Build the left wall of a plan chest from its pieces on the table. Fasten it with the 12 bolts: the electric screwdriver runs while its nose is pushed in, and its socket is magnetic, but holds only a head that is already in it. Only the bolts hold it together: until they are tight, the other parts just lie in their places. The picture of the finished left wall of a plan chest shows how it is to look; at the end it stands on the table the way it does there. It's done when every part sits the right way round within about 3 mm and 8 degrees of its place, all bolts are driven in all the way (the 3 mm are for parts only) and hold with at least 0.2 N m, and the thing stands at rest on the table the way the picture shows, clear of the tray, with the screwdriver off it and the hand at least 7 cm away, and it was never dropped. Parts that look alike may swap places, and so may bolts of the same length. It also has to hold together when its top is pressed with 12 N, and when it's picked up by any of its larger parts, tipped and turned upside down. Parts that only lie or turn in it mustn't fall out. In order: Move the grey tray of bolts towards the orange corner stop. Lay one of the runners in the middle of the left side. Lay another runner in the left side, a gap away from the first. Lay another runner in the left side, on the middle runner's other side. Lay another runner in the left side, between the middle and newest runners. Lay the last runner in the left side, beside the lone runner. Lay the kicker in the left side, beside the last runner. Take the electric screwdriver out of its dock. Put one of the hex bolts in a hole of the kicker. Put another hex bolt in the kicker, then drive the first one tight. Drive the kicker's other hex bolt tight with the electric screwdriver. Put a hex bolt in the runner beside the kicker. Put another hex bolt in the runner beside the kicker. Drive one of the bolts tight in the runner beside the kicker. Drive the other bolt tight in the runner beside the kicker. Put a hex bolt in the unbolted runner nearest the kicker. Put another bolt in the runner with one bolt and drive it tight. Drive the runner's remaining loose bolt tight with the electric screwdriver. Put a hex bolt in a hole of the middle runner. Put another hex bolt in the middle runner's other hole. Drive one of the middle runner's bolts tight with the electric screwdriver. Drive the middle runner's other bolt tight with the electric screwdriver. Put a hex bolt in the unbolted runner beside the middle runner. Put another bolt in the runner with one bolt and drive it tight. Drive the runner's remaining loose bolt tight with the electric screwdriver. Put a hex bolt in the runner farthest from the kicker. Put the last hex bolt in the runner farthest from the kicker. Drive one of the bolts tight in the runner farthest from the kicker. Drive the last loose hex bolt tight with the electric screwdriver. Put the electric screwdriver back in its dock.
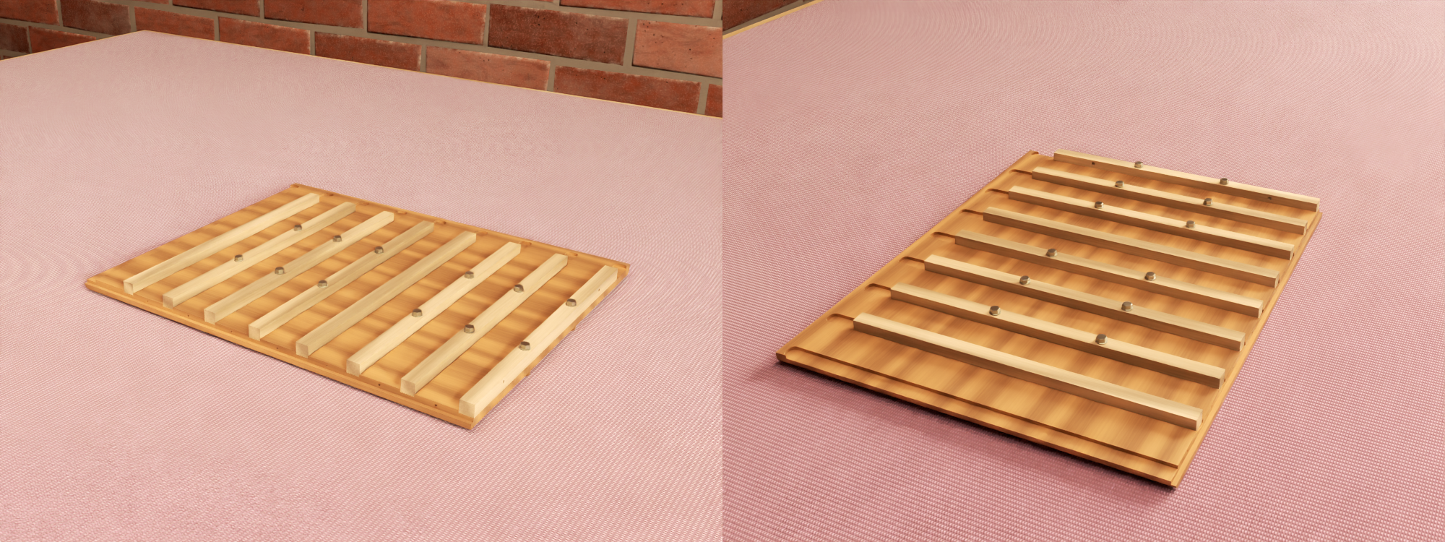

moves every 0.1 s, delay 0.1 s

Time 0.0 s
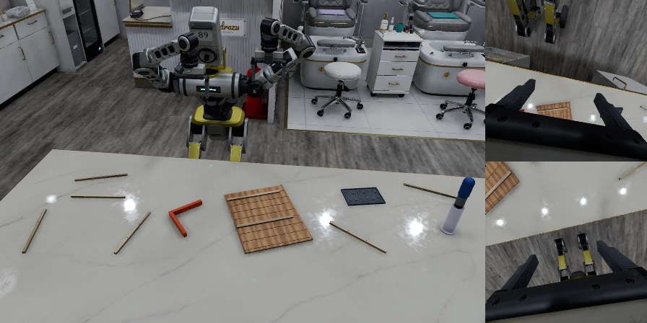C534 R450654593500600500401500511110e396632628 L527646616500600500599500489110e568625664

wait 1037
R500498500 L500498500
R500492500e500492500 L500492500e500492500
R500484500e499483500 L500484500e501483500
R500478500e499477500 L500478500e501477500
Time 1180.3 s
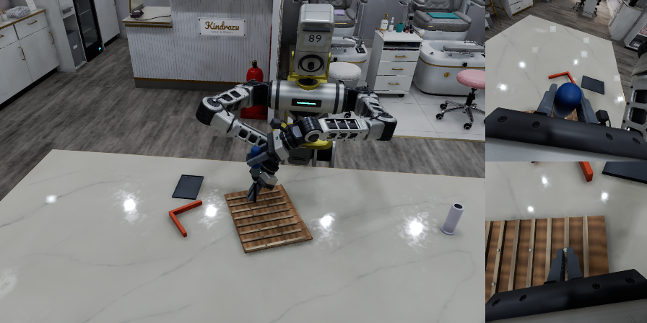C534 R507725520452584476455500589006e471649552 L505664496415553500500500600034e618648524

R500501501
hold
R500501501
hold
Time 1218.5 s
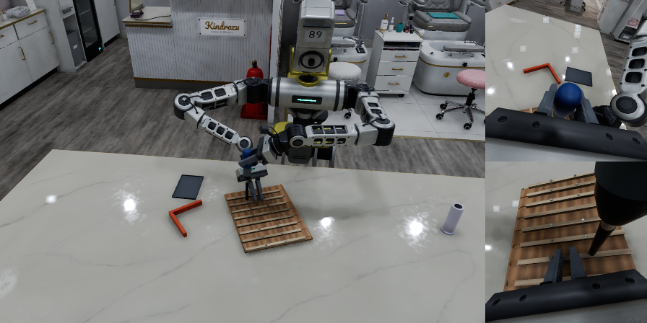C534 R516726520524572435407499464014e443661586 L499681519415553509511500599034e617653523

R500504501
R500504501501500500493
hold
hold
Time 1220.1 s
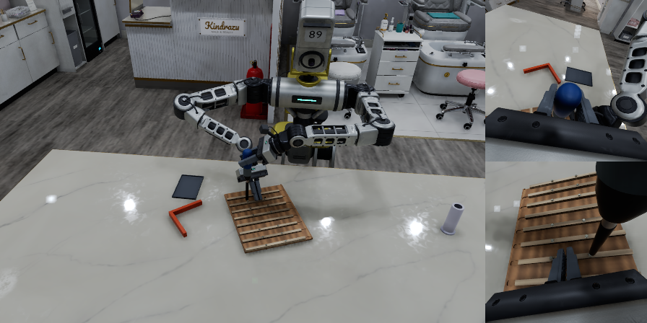C534 R517727520525572435407500464004e443661586 L499681519415553509511500599034e617653523

hold
hold
hold
hold
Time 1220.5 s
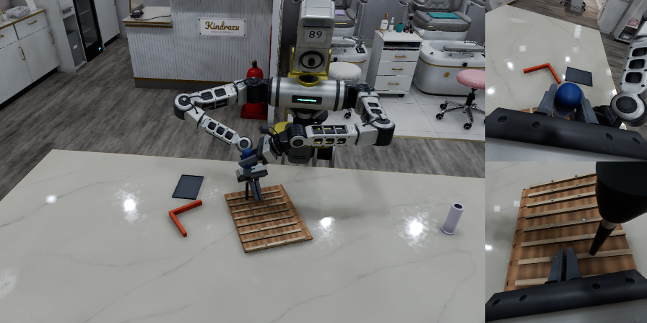C534 R517727520525572435407500464004e443661586 L499681519415553509511500599034e617653523

hold
hold
hold
hold
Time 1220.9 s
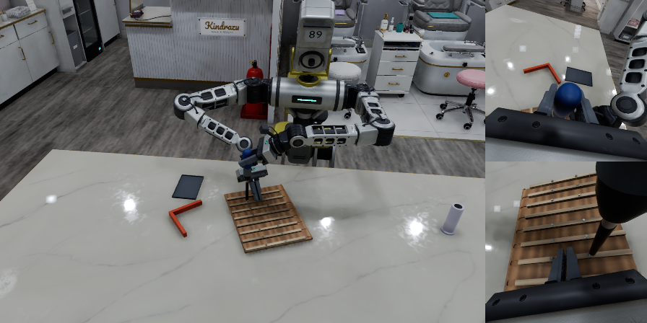C534 R517727520525572435407500464004e443661586 L499681519415553509511500599034e617653523

hold
hold
hold
hold
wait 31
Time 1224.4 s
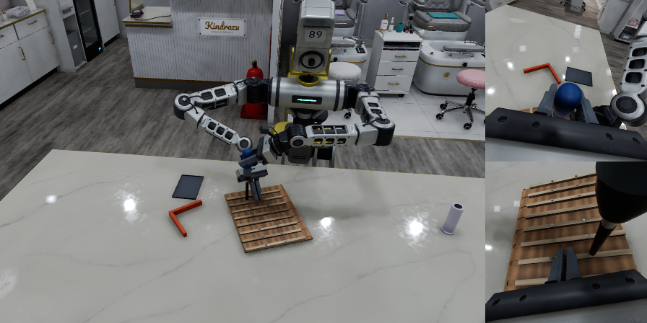C534 R517727520525572435407500464004e443661586 L499681519415553509511500599034e617653523

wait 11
L500500500
L500502501
L501503501
L501503500
L501502499
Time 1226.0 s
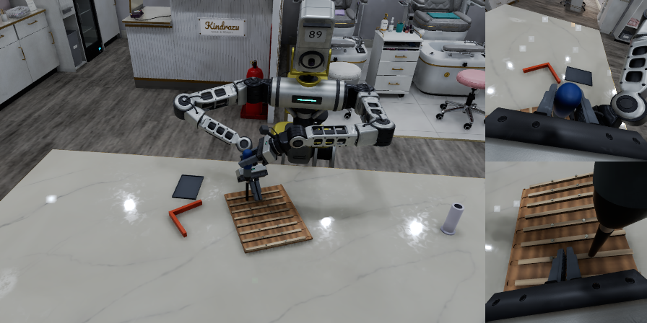C534 R517727520525572435407500464004e443661586 L499682520415553509511500599034e617653523

L502501499
L502501500
L502501500
L502501500
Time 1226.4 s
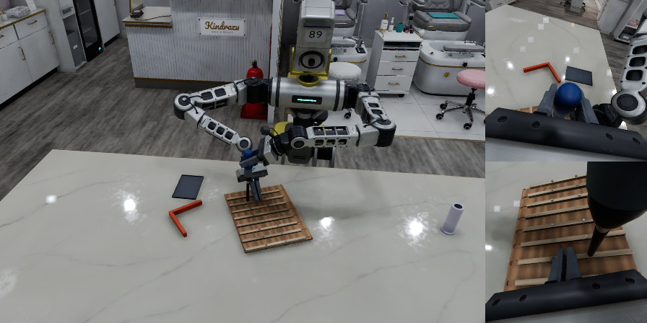C534 R517727520525572435407500464004e443661586 L500682520415552509510500599034e618654523

L502501500
hold
L500501499
L499500499
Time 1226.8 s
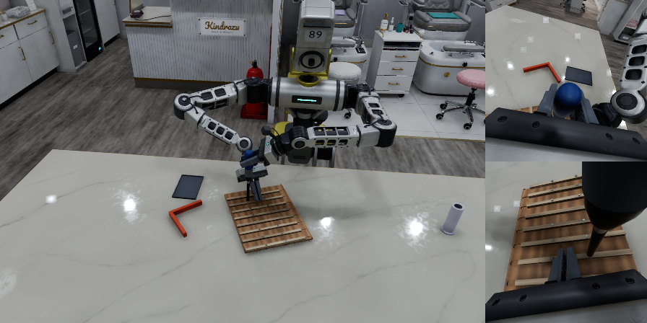C534 R517727520525572435407500464004e443661586 L500682520415552509511500599034e619654523

hold
L499498500
hold
hold
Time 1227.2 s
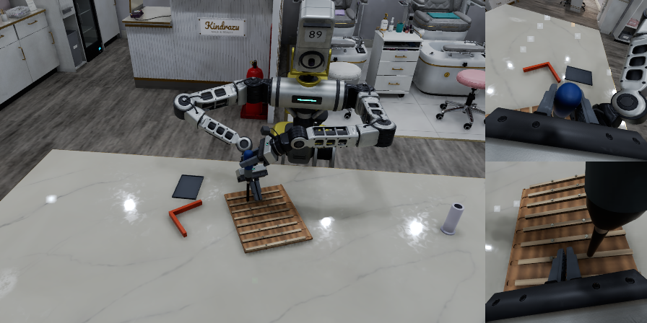C534 R517727520525572435407500464004e443661586 L500682520415552509511500599034e618654523

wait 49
L500500500
L500501500
L499502500
hold
L500501500
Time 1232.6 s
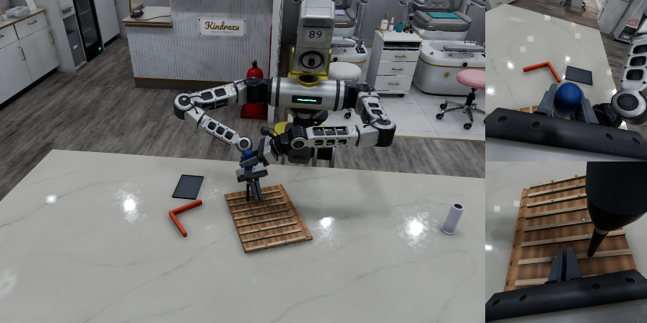C534 R517727520525572435407500464004e443661586 L500682520415553509511500599034e618654523

L500502500
L500504500
L500505500
L500505499
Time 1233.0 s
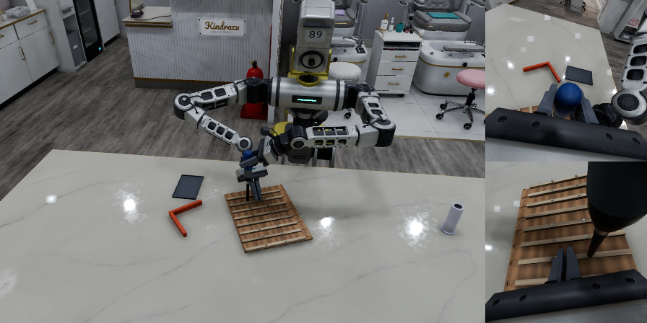C534 R517727520525572435407500464004e443661586 L500683520415553509510500599034e618654523

L501505499
hold
L500505499
hold
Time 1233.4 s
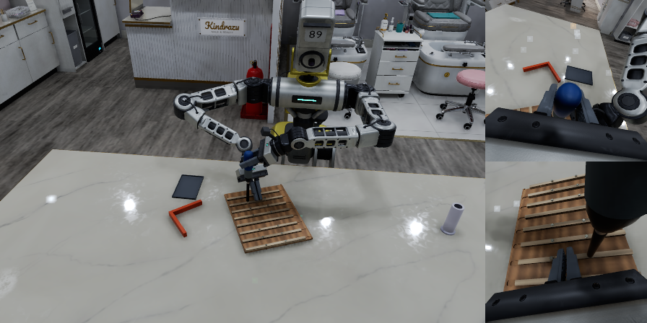C534 R517727520525572435407500464004e443661586 L500683520415552509510500599034e618654523

hold
hold
hold
hold
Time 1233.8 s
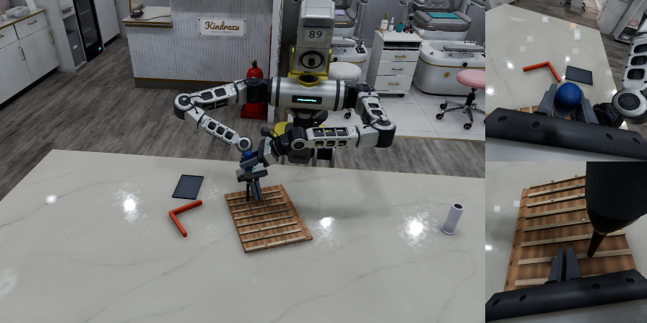C534 R517727520525572435407500464004e443661586 L500683520415552509510500599034e618654523

hold
hold
hold
hold
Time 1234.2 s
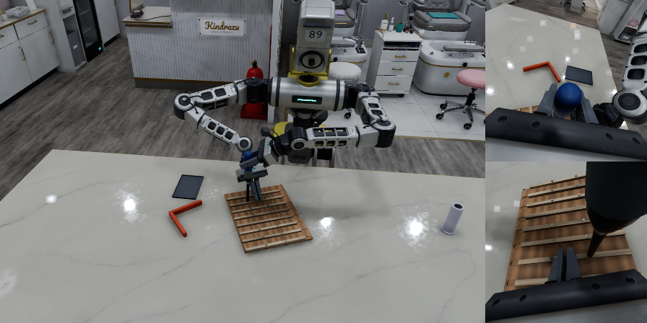C534 R517727520525572435407500464004e443661586 L500683520415552509510500599034e618654523

hold
hold
hold
hold
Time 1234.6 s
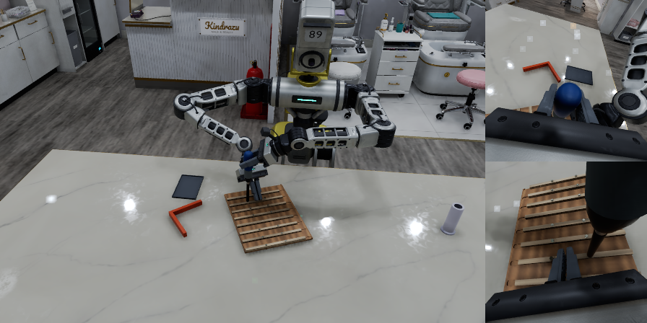C534 R517727520525572435407500464004e443661586 L500683520415552509510500599034e618654523

hold
hold
hold
hold
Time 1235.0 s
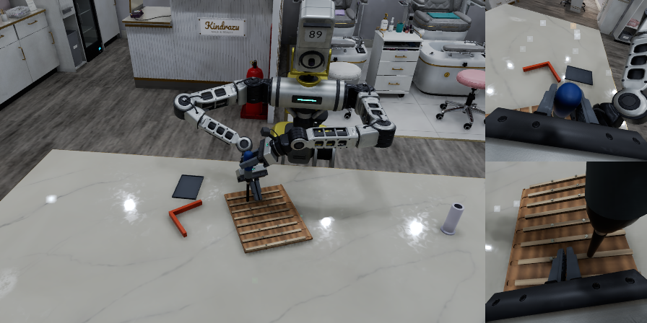C534 R517727520525572435407500464004e443661586 L500683520415552509510500599034e618654523

hold
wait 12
L500505500
L500506500
hold
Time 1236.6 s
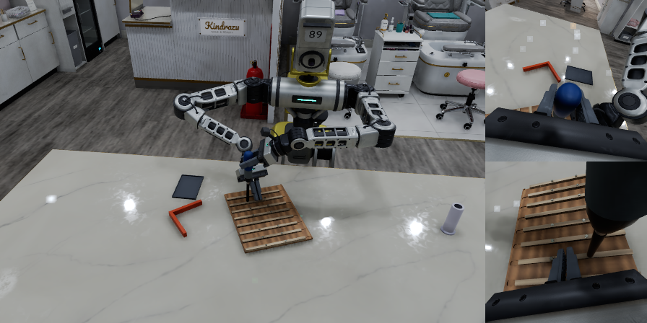C534 R517727520525572435407500464004e443661586 L500683520415552509510500599034e618654523

hold
hold
hold
hold
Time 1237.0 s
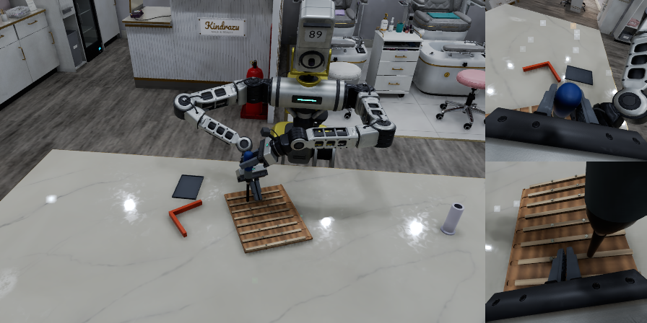C534 R517727520525572435407500464004e443661586 L500683520415552509510500599034e618654523

L499506499
hold
hold
hold
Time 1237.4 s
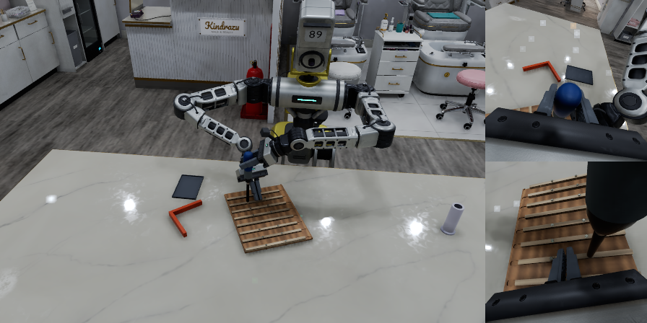C534 R517727520525572435407499464004e443661586 L500684520415552509510500599034e618655523

L500505500
hold
hold
hold
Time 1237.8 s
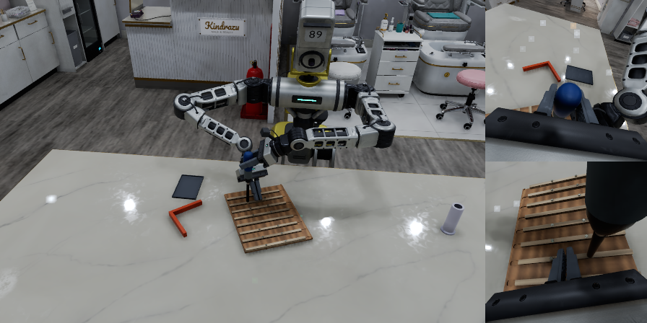C534 R517727520525572435407499464004e443661586 L500684520415552509510500599034e618655523

L500505500
hold
hold
hold
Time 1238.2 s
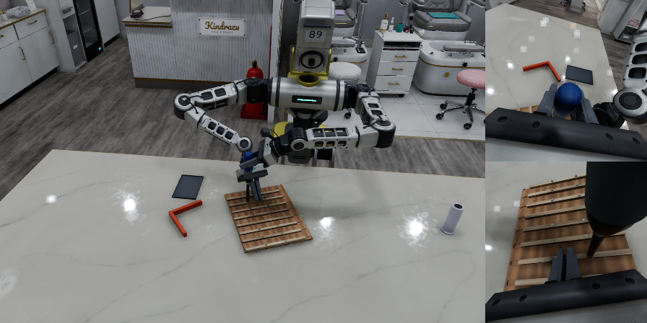C534 R517727520525572435407500464004e443661586 L500684520415552509510500599034e618655523

hold
hold
L500505499
L500506499
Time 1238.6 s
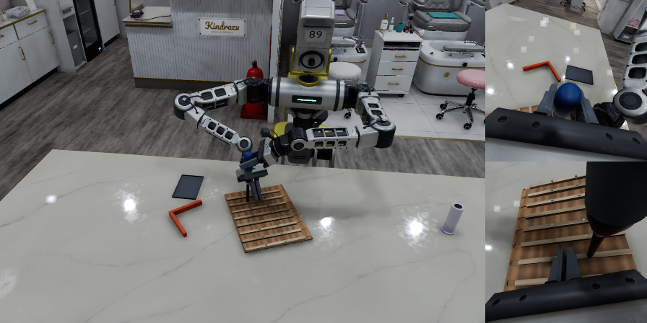C534 R517727520525572435407500464004e443661586 L500684520415552509510500599034e618655523

hold
hold
L499505499
hold
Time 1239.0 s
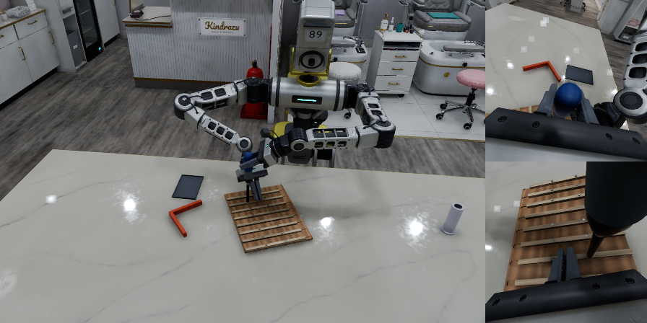C534 R517727520525572435407499464004e443661586 L500684520415552509510500599034e618655523

L499506500
hold
L500505500
hold
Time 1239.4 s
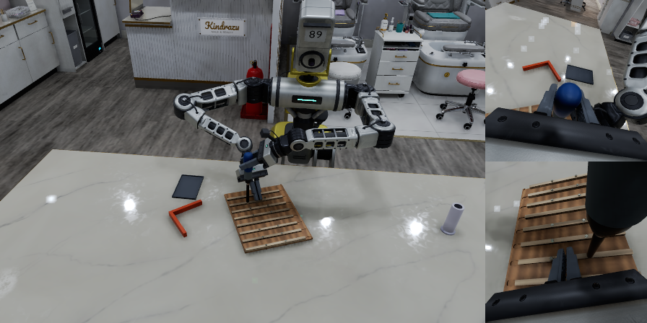C534 R517727520525572435407499464004e443661586 L500684520415552509510500599034e618655523

L500505499
hold
hold
hold
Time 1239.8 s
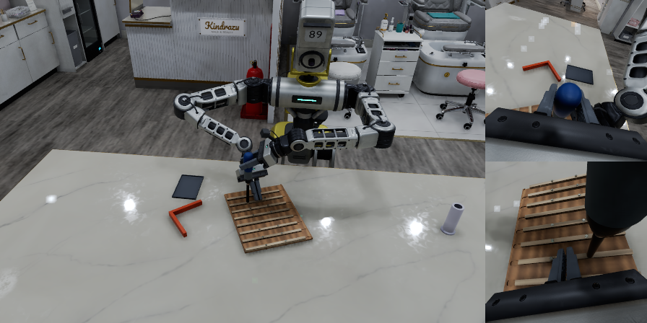C534 R517727520525572435407499464004e443661586 L500684520415552509510500599034e618655523

hold
hold
L500505500
hold
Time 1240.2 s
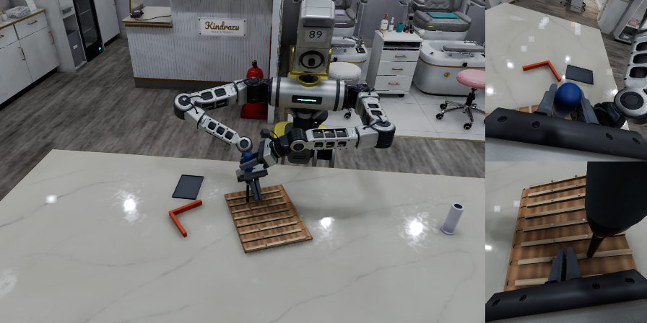C534 R517727520525572435407500464004e443661586 L500684520415552508510499600034e618655523

hold
hold
hold
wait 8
L500502500
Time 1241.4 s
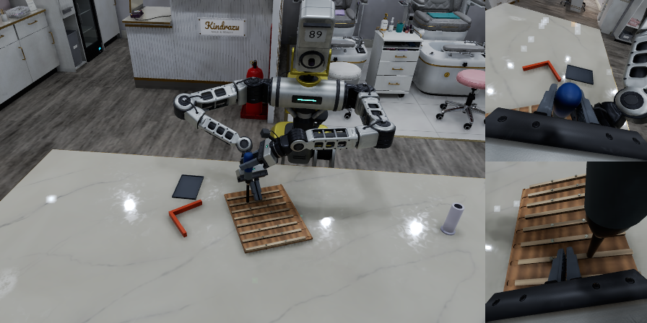C534 R517727520525572435407500464004e443661586 L500684520415552509510500599034e618655523

L500497500
L500491499
L505486496
L512480492
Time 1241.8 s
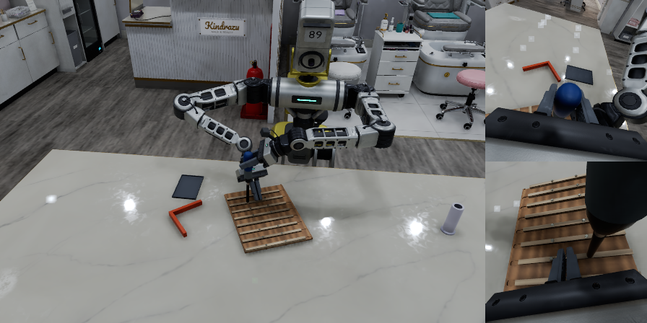C534 R517727520525572435407500464004e443661586 L501681519415553509510500599034e619653523

L519486492
L524490494
L526496501
L525501509
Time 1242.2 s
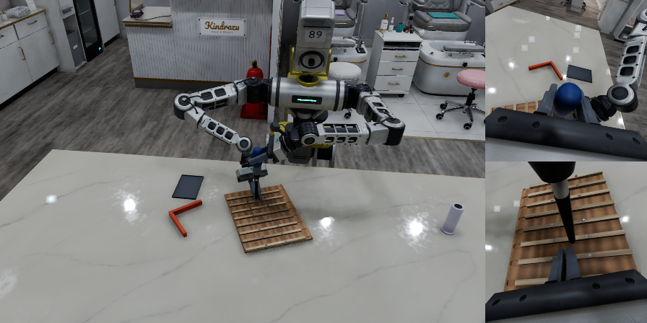C534 R517727520525572435407500464004e443661586 L510677517415553509510500599034e628652524

L519505514
L512507516
L506507513e507495501
L503505508
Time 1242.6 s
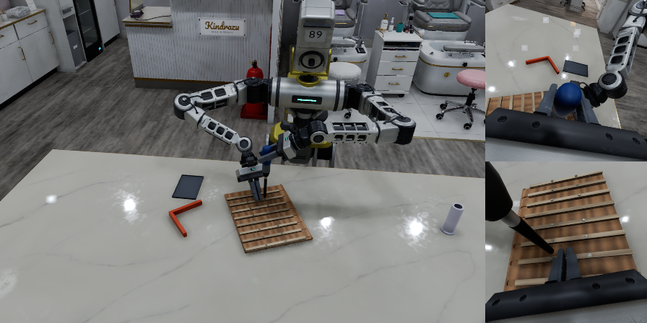C534 R517727520525572435407500464004e443660586 L516679523415553509510500599034e635651524

L501504504
L500504501
hold
hold
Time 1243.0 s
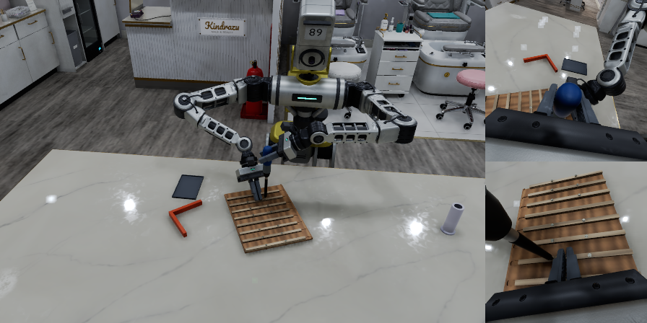C534 R517727520525572435407500464004e443660586 L517681524415553509511500599034e635651524

L500500500
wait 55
L500501499
L500502499
L500502499
L500502500
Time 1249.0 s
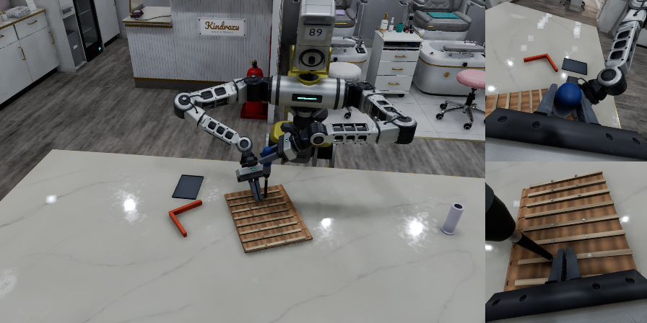C534 R517727520525572435407500464004e443660586 L517681524415553509511500599034e635652524

hold
L499501500
L498501500
L498501500
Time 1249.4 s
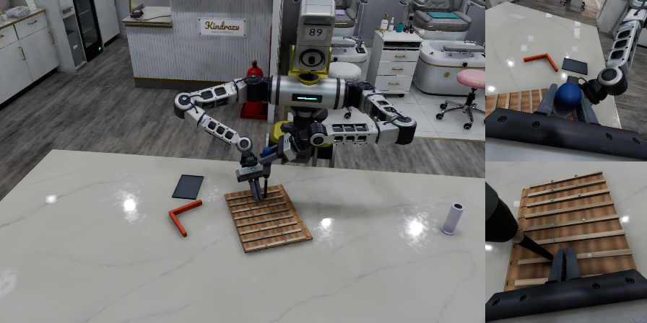C534 R517727520525572435407500464004e443660586 L516682524416553509511500599034e635652524

L498500499
hold
L500500500
L501500500
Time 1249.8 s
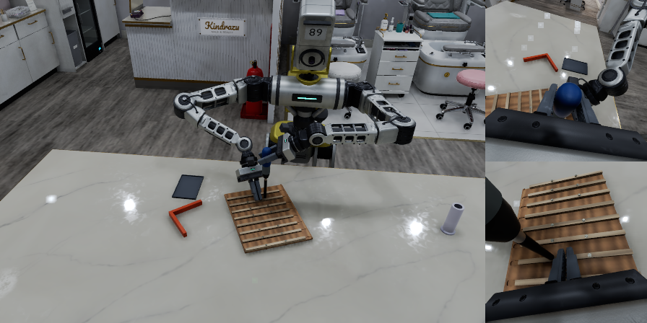C534 R517727520525572435407500464004e443660586 L516682524416553509511500599034e634652524

L502500500
hold
hold
hold
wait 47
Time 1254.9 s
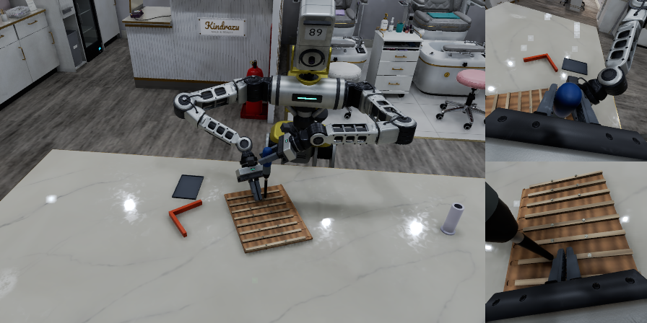C534 R517727520525572435407500464004e443660586 L517682524415552509511500599034e635652524

L499500501
L498500501
L498500501
hold
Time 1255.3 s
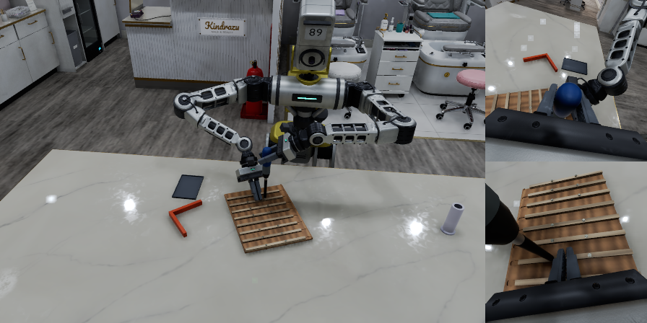C534 R517727520525572435407500464004e443660586 L516682525416553509511500599034e635651524

L499499501
hold
L500500500
L501501499
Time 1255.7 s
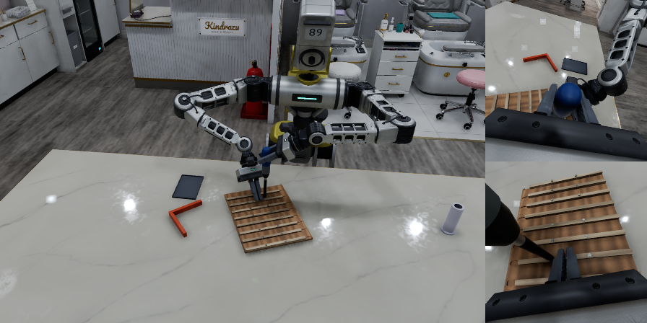C534 R517727520525572435407500464004e443660586 L516682525416553509511500599034e634651524

hold
hold
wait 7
L500500499
hold
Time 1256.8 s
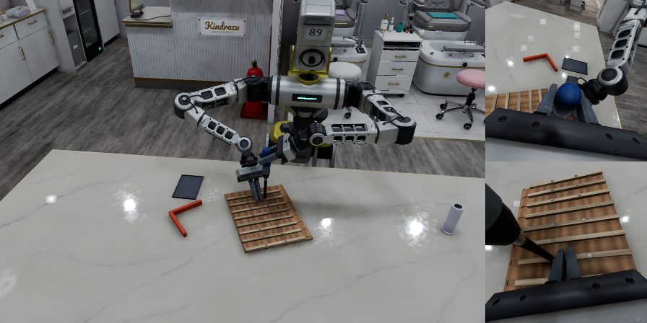C534 R517727520525572435407500464004e443660586 L516682525416553509511500599034e635652524

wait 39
L500500500
hold
L501501500
L501502500
L500503500
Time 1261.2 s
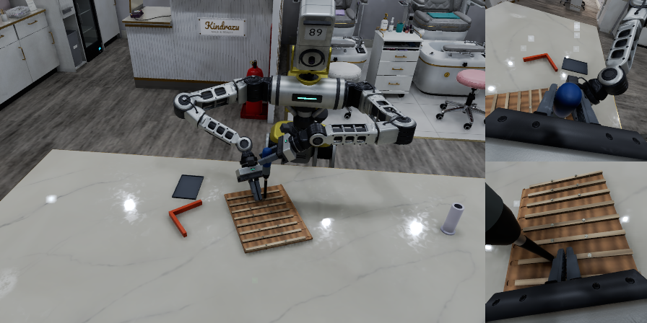C534 R517727520525572435407500464004e443660586 L516682525415552509511500599034e635652524

L500504499
L499505499
L500505499
L500506499
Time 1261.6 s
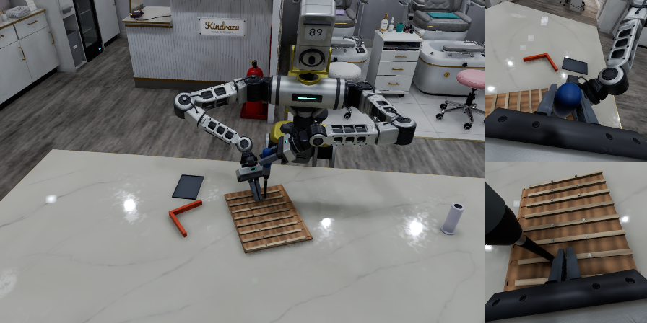C534 R517727520525572435407500464004e443660586 L516683524415553509511500599034e635652524

L500506500
hold
hold
L499506499
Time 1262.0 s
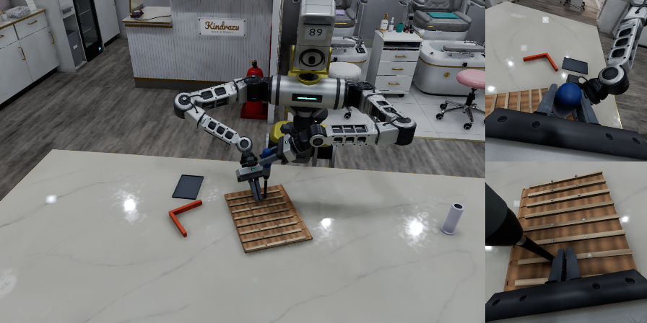C534 R517727520525572435407500464004e443660586 L516683524415552509510500599034e635652524

hold
L500505500
hold
L500506500
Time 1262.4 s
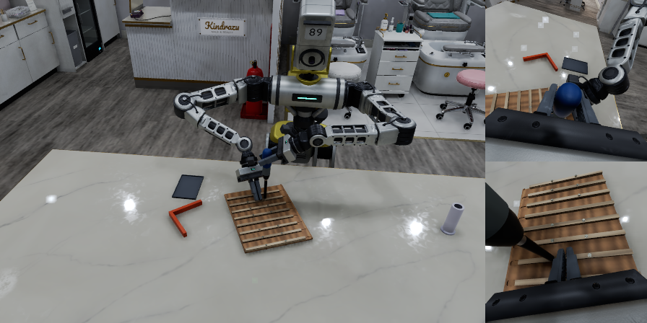C534 R517727520525572435407499464004e443660586 L516683525415552509510500599034e635652524

hold
hold
hold
L499506499
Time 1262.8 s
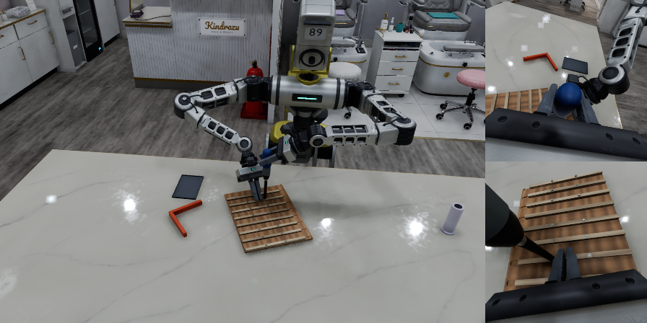C534 R517727520525572435407499464004e443660586 L516683525415552509510500599034e635653524

hold
hold
hold
hold
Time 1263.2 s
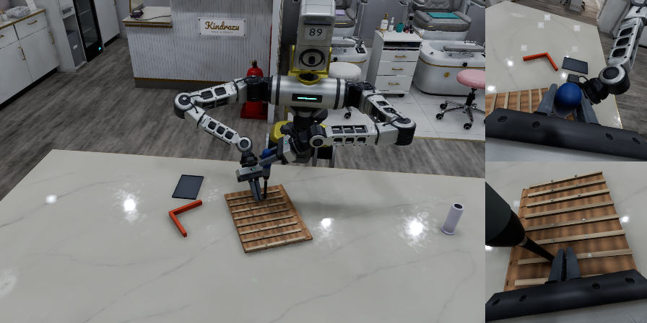C534 R517727520525572435407499464004e443660586 L516684524415553509510500599034e635653524

hold
L500506500
hold
hold
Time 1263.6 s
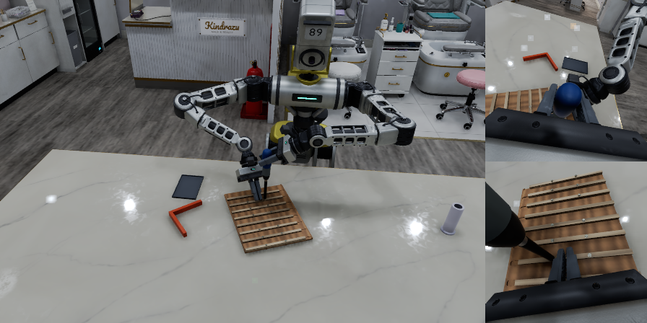C534 R517727520525572435407499464004e443660586 L516684524415552509510500599034e635653524

hold
hold
L500505500
hold
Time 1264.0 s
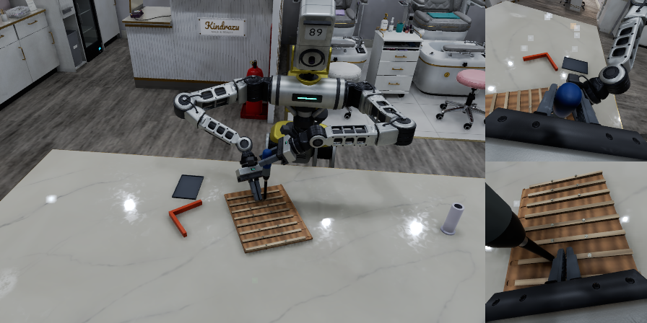C534 R517727520525572435407500464004e443660586 L516684525415552509510500599034e635653524

L499505500
hold
hold
L500505500
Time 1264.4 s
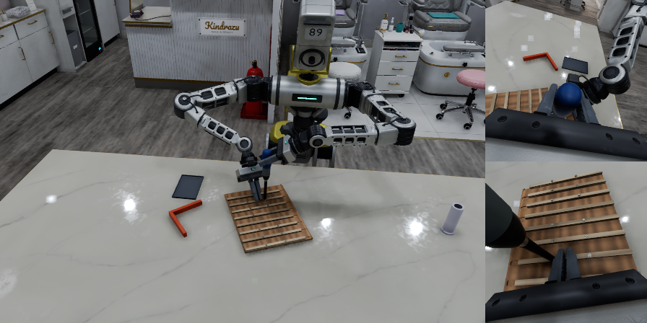C534 R517727520525572435407499464004e443660586 L516684525415553509510500599034e635653524

hold
L499506499
hold
hold
